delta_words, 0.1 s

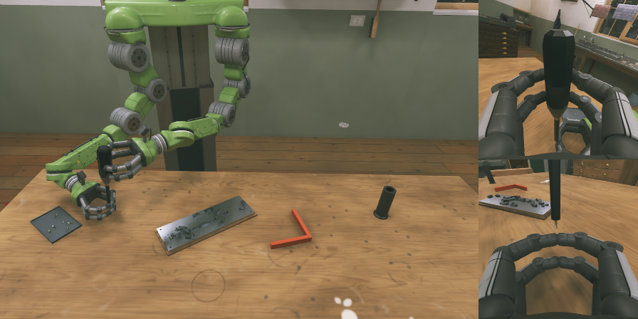R -411 674 716, 82 26 -51, -53 0 -85, 0, tips 18 -6 130, 18 4 130, -18 6 131, -18 -6 131. L -369 481 693, -74 5 -67, -66 -25 71, 27, tips 18 21 146, 18 -22 146, -18 -22 146, -18 21 146. Base. Camera 717, 1 55 84, 100 -1 0

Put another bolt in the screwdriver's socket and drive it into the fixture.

R left 2 up 9 away 1 tipnear 1 ccw 1 tipleft 2t500502499i500497499m500496498r500505498 L right 15 up 3 near 2 tipnear 1 ccw 1 tipright 1 close 14t500471486i501544474m501543474r501458476
